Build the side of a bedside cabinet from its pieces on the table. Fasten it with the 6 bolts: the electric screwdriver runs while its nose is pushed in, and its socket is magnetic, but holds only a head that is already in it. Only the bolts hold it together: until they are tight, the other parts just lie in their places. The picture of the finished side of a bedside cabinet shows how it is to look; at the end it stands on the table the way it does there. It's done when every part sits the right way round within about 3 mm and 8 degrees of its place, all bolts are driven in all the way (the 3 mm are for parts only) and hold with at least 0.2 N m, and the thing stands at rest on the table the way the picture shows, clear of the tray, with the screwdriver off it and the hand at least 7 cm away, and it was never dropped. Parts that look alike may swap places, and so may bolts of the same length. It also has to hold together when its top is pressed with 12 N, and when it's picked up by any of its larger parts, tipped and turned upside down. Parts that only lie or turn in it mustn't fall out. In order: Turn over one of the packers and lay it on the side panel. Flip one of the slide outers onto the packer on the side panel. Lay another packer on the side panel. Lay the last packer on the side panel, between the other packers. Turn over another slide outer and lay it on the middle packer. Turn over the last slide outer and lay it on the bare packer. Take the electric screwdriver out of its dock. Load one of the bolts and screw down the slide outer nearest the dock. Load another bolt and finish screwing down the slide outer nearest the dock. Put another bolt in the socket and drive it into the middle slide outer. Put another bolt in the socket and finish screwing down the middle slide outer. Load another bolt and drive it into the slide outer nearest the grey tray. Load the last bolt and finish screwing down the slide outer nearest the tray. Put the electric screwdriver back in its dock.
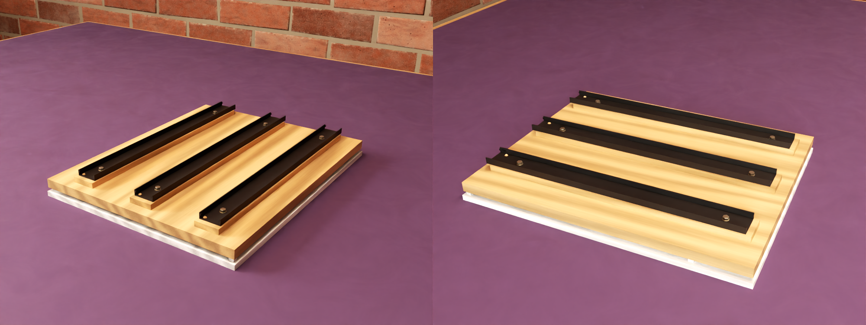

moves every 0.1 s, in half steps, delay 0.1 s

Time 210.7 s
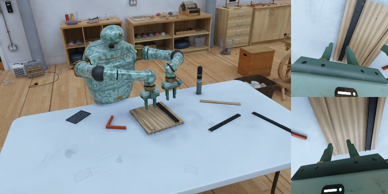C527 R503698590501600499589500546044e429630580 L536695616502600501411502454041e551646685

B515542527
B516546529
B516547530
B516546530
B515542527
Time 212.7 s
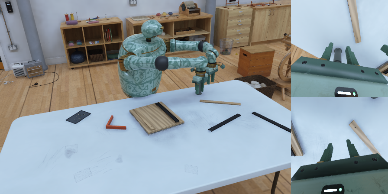C527 R589698640501600499574500568044e519630610 L613696673501600501427502432041e610646743

B519529521
B519529521
B517527520
B516525518
B515523516
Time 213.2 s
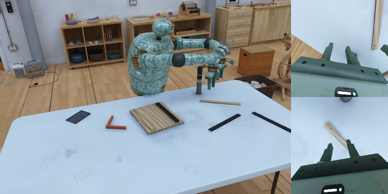C527 R612698656501600499568500573044e545630621 L634696691501600501432501427041e625646761

B513520514
B511517512
B508513509
B505508506
B503504503
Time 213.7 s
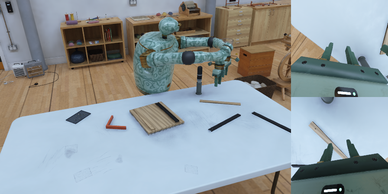C527 R625698666501600499565500576044e562630629 L645696702501600501435501424041e634646773

hold
hold
hold
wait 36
R498498501500500500504
R499494498500506500500
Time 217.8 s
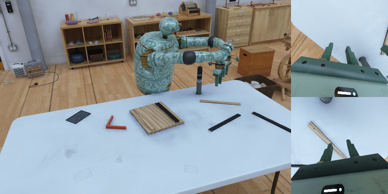C527 R626698667501600499564500576044e563630630 L646696703501600501436501423041e635646774

R499486496500518500500
R500474493500536500500
R499462488500554500500
R499458484499566498500
R496460481499572498500
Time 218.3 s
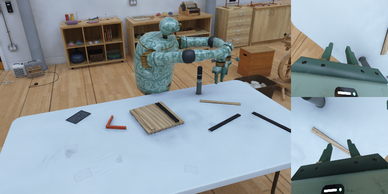C527 R626691664501600499585500552048e562628629 L646696703501600501436501423041e635646774

R496468481500574500500
R498472480500576500500
R499480481500576500500
R499486481500574500500
R499494481500574500500
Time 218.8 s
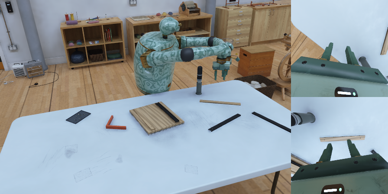C527 R625684658500600498599500484048e560624627 L646696703501600501436501423041e635646774

R499500481499576498500
R497508482499576498500
R497516482500576500500
R499522481502576499500
R498528480499574498500
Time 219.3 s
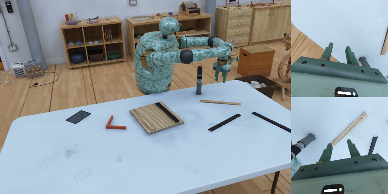C527 R624686652499600498564500423048e559626624 L646696703501600501436501423041e635646774

R496536481499574498500
R497544482500576500500
R499550481500574500500
R501554480500570500500e496546488
R499546484500556500500
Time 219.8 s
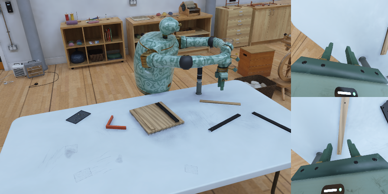C527 R623698647498600499499499400048e558634621 L646696703501600501436501423041e635646774

R499532491500538500500
R499514496499522498500
R499504498
hold
hold
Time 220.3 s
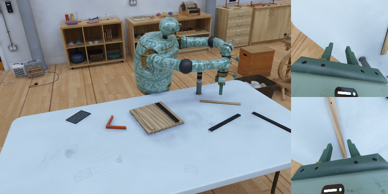C527 R623704645498600499473499404048e557641620 L646695703501600501436501423041e635646774

hold
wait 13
R498504501
R498520501
R498540501
R500562500
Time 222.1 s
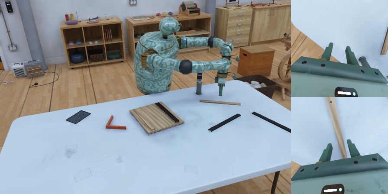C527 R623707645498600499474499403048e557642620 L646696703501600501436501423041e635646774

R501570502502500499500
R501560502
R500544500
R498526501499500498500
R498512501
